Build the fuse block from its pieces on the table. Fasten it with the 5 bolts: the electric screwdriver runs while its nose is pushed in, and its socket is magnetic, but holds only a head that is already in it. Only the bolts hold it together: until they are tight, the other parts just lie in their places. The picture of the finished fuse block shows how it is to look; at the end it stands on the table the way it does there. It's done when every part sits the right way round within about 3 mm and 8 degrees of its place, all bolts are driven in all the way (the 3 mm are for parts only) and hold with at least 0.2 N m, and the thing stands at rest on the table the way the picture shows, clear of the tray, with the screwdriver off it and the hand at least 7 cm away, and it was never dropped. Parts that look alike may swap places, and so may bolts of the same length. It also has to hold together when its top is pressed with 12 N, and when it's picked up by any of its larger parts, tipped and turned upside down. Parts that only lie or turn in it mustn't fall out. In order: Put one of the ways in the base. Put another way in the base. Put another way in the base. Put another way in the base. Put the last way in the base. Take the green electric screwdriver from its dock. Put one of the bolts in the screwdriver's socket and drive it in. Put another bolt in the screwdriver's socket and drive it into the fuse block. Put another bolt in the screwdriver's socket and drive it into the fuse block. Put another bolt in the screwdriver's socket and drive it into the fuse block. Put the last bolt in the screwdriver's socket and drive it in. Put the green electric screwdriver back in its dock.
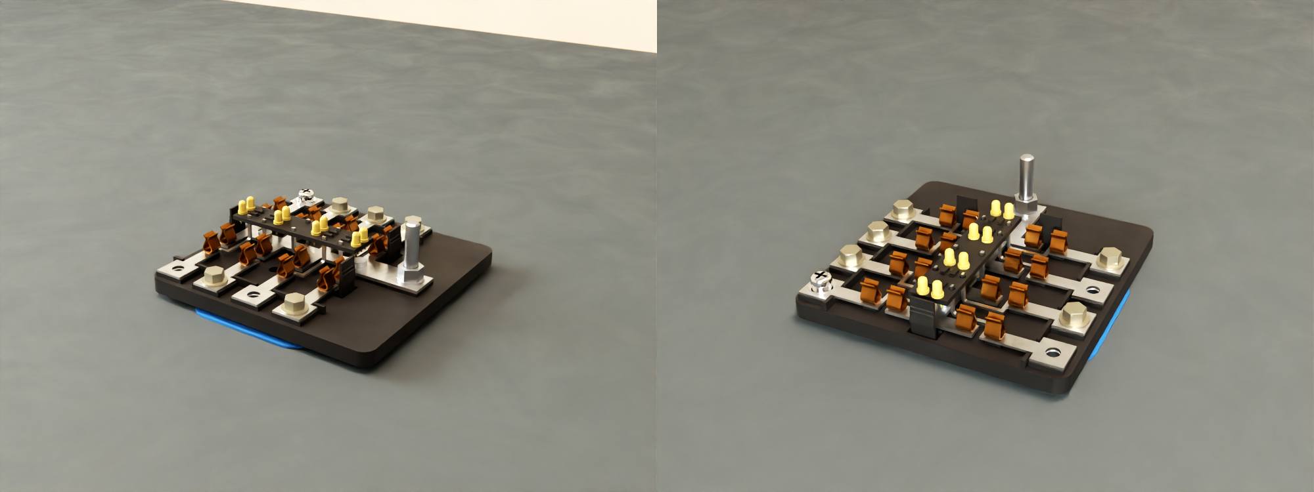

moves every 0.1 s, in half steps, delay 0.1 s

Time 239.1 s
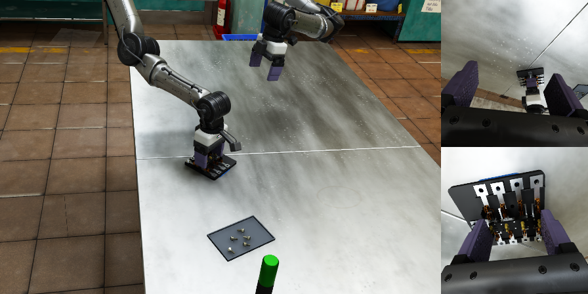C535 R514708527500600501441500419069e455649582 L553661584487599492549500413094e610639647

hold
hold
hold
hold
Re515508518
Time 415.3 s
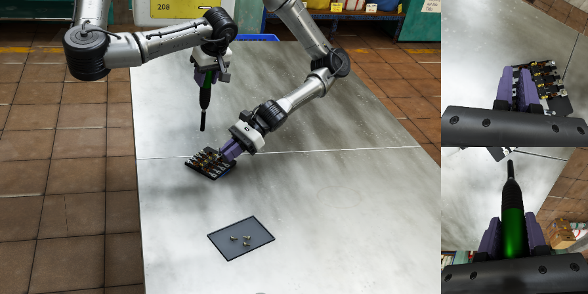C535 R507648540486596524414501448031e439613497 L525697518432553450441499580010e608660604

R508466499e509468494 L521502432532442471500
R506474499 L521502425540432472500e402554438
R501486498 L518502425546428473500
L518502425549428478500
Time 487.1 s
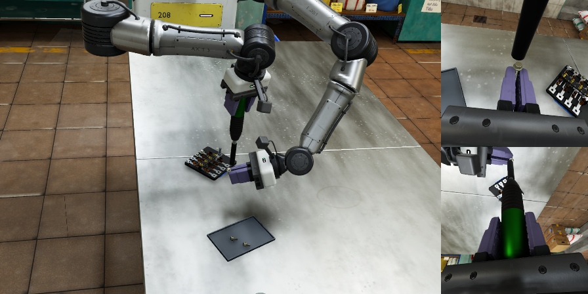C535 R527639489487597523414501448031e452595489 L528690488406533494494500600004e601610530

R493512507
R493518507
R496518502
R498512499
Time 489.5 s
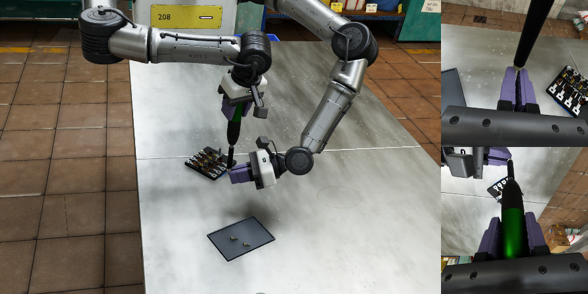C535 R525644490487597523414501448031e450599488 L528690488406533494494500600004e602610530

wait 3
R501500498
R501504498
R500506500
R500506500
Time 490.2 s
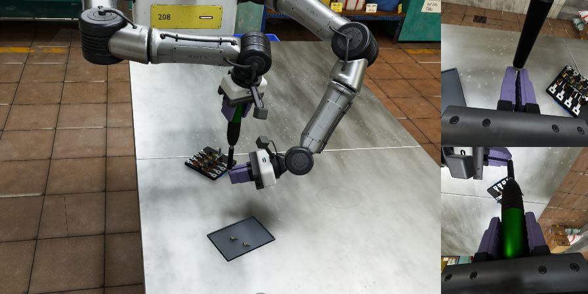C535 R525644490487596523414501448031e451600489 L528690488406534494494500600004e601610530

R500506500
hold
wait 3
R499504502
hold
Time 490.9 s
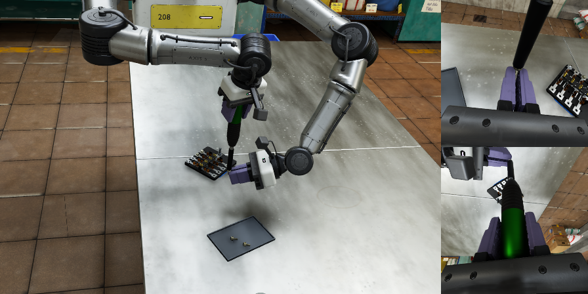C535 R525645490487596523414501448031e451600489 L528690488406534494494500600004e601610530

R502504501
R504504498500500500500
R502504497
hold
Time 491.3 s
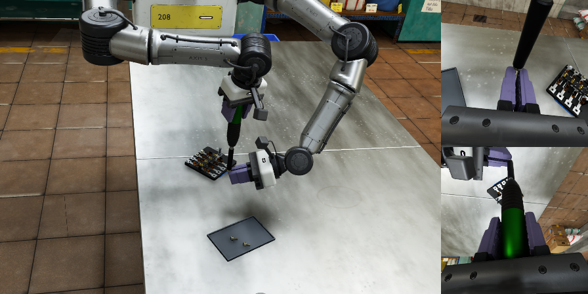C535 R526645490487596523414500448031e451600489 L528690488406534494494500600004e601610530

R499504502
hold
hold
hold
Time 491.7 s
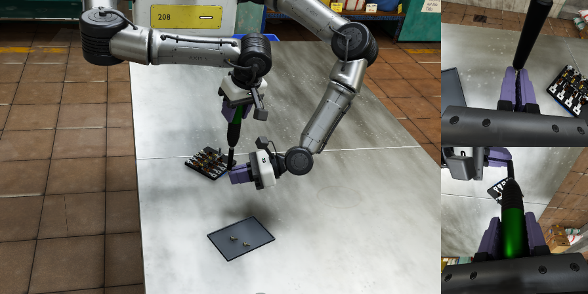C535 R526645490487597522414500448031e451600489 L528690488406534494494500600004e601610530

R498504499
R500504497
R498504496
R497504498
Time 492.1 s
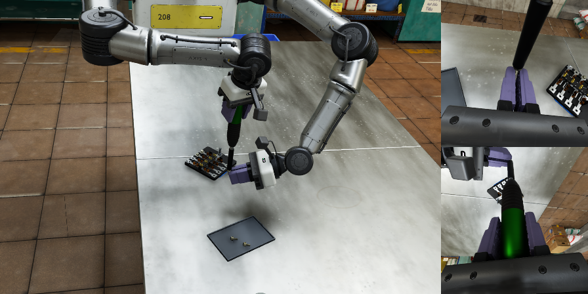C535 R525645490487596523414501448031e451600489 L528690488406534494494500600004e601610530

R496506499
R496504502
R498504503
R500504500
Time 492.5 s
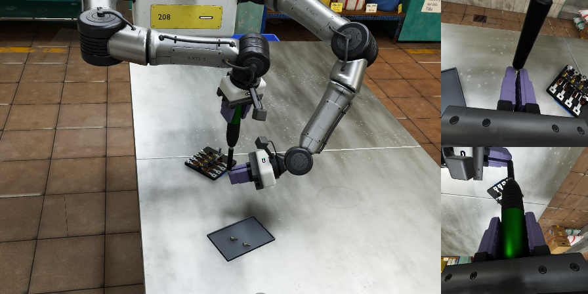C535 R525645490488597523414501448031e450600488 L528690488406534494494500600004e601610530

R500506497
hold
R498504499
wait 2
R500504503
R499504504
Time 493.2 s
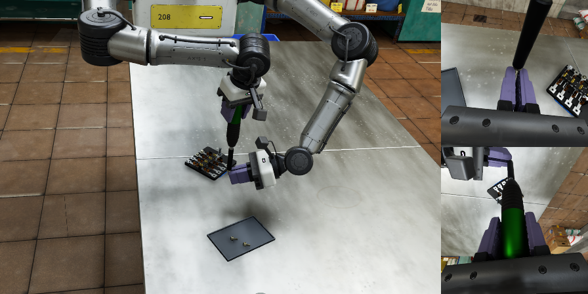C535 R525645490488597523414501448031e450600488 L528690488406534494494500600004e601610530

R502504504
hold
R503506500
R503504500
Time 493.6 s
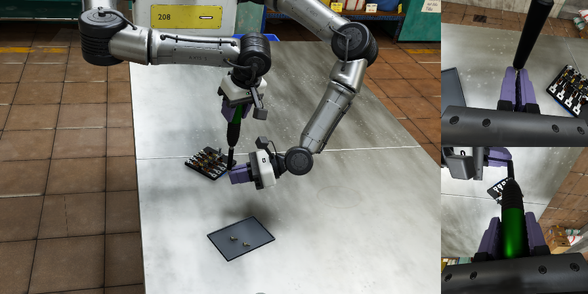C535 R526645491487597522414500448031e451600489 L528690488406534494494500600004e601610530

R503504500
hold
R500504500
hold
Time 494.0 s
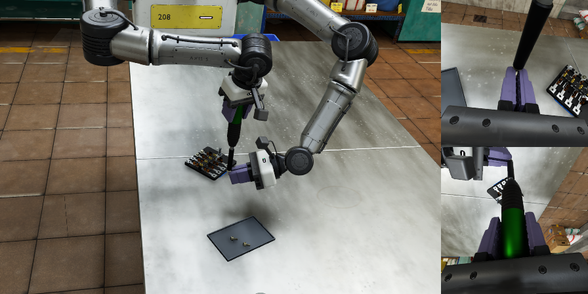C535 R526645491486596523414500448031e451600489 L528690488406534494494500600003e601610530

hold
R500506500
hold
R500504500
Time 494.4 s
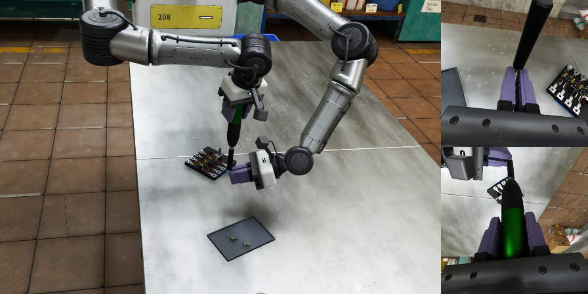C535 R526645491487596523414500448031e451600489 L528690488406534494494500600004e601610530

hold
R500504500500500500500
hold
R500504500
hold
R499504502
R500504503
R502504501
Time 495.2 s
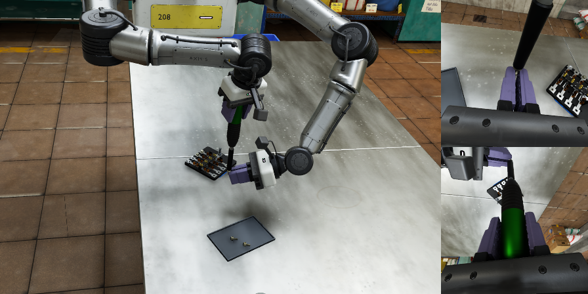C535 R525645491487597522414500448031e451600489 L528690488406534494494500600004e601610530

R504504498
R502504497500500500500
R500504497
R497504498
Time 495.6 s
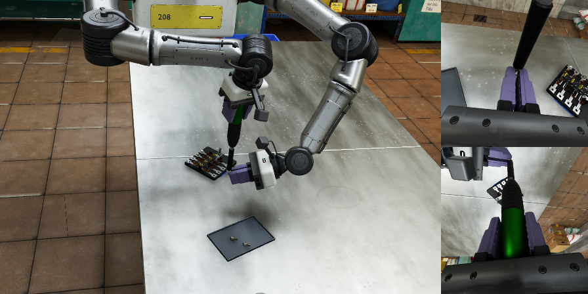C535 R526645490486596523414500448031e451600489 L528690488406534494494500600004e601610530

hold
R496504499
R496506502
hold
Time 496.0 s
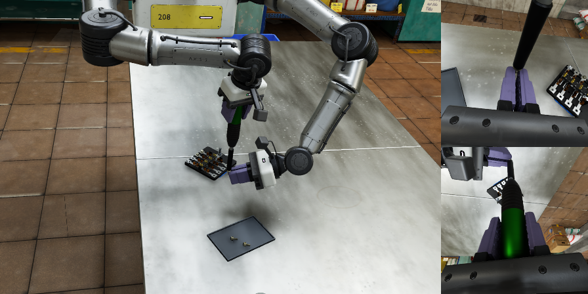C535 R525645490487597523414501448031e450601488 L528690488406534494494500600004e601610530

R499504502
hold
R498504499
hold
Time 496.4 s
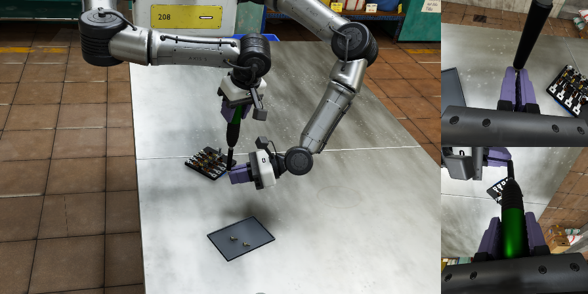C535 R525645491487597522414500448031e450600488 L528690488406534494494500600004e601610530

hold
hold
R500504500
R500504503
R502504504
